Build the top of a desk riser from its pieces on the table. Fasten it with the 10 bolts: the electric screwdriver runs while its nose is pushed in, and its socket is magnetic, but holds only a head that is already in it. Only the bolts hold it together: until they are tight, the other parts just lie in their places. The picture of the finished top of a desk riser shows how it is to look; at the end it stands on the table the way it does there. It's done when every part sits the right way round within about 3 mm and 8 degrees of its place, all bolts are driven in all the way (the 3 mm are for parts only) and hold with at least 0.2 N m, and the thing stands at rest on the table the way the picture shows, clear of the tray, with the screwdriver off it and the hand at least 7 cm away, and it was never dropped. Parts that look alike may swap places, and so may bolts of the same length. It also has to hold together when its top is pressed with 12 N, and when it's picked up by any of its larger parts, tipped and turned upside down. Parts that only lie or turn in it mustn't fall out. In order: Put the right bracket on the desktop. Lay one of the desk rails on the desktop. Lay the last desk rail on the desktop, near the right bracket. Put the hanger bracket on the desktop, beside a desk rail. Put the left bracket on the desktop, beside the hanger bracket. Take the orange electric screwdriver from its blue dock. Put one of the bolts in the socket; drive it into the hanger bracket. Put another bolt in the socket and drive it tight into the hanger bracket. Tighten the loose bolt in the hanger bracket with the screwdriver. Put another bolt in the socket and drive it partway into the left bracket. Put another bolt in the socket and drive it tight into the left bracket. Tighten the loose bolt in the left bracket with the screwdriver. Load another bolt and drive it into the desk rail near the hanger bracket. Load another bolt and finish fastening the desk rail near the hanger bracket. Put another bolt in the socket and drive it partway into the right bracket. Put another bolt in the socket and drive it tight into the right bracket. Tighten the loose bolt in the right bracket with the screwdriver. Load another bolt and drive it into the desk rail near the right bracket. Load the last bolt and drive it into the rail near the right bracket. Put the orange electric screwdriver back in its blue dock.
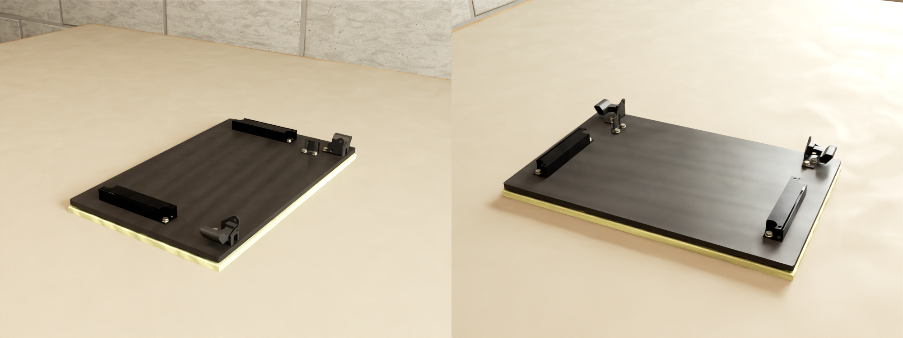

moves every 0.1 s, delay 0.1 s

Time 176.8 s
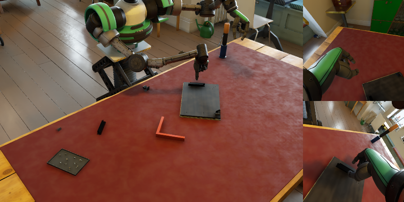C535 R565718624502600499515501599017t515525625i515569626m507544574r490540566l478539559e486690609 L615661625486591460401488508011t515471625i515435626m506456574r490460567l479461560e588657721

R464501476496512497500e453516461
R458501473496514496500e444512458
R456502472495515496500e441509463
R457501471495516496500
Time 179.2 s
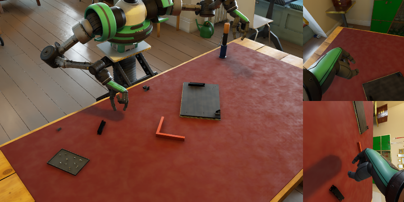C535 R463722552500585447599506509017t515524625i515569626m507544574r490540566l478539559e373687622 L615661625486591460401488508011t515471625i515435626m506456574r490460567l479461560e588657721

R463503474495514497500
R472503481496511498500
R481502488497507498500
R491500494
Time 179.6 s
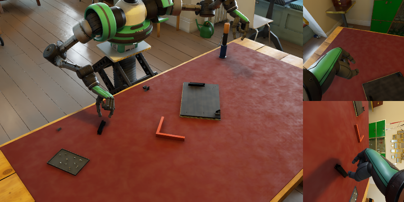C535 R448723541493582443599501490017t515524625i515569626m507544574r490540566l478539559e373690632 L615661625486591460401488508011t515471625i515435626m506456574r490460567l479461560e588657720

hold
R500500500
R500500501
hold
hold
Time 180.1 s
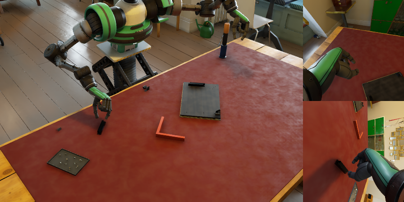C535 R445723540493581442599500487017t515524625i515569626m507544574r490540566l478539559e373690633 L615661625486591460401488508011t515471625i515435626m506456574r490460567l479461560e588657720

hold
hold
R500500500500501500500
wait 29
R500500500
R499506498
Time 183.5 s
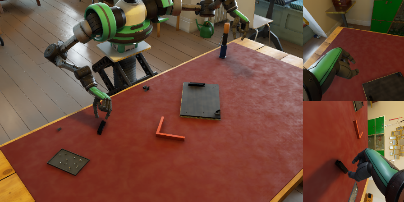C535 R445723540492581442599500486017t515524625i515569626m507544574r490540566l478539559e373691633 L615661625486591460401488508011t515471625i515435626m506456574r490460567l479461560e588657720

R499513496
R499519494
R499521493
R498519495
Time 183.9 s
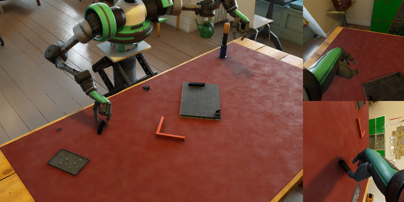C535 R445729538492581442599500486017t515524625i515569626m507544574r490540566l478539559e374691633 L615661625486591460401488508011t515471625i515435626m506456574r490460567l479461560e588657720

R499514497
R499507498
hold
R500500500
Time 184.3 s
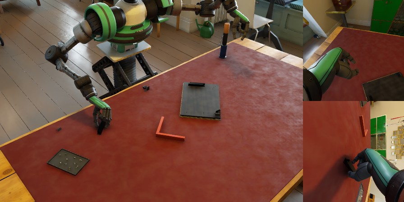C535 R445734537492581442599500486017t515524625i515569626m507544574r490540566l478539559e374692632 L615661625486591460401488508011t515471625i515435626m506456574r490460567l479461560e588657720

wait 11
Rt500503500i500497500
Rt500506500i500494500
Ri500494500
Rt500505500i501494500
Rt500504500i501494500
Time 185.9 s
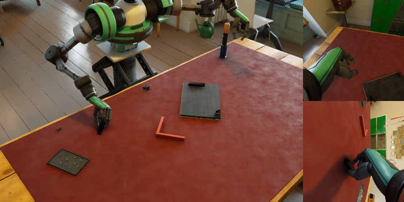C535 R445734537492581442599500486010t515529625i515564626m507544574r490540566l478539559e374692632 L615661625486591460401488508011t515471625i515435626m506456574r490460567l479461560e588657720

Rt500505500i501494500
Rt500503499i500496499
Rt501507498i501492497m500500498r500501498l500500499
Rm500500497r500500497l501500497
